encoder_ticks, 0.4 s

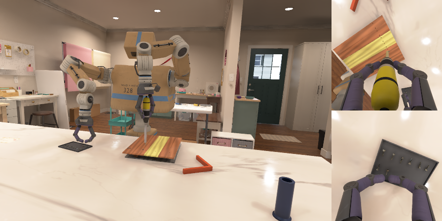R joints 107 13 -128 95 -52 5 -106, 429 -170 22, 10 1 -99, 12 -99 0, 6, tips 0 -12 130, 0 11 130. L joints 130 6 -131 77 -66 43 -49, 463 189 209, -1 5 -100, 91 -42 -3, 25, tips 0 21 145, 0 -20 146. Torso joints 430. Base. Camera 1327 492 378, -96 -23 -16, -24 97 4
3262,2193,588,3133,1451,2102,846,6,0,-12,130,0,11,130,3523,2115,555,2928,1299,2536,1493,25,0,21,145,0,-20,146,430,0,0,2048

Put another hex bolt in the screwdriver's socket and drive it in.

3252,2191,582,3125,1459,2097,833,6,0,-12,129,0,11,130,3524,2115,555,2927,1298,2538,1493,10,0,-3,135,0,12,131,430,0,0,2048
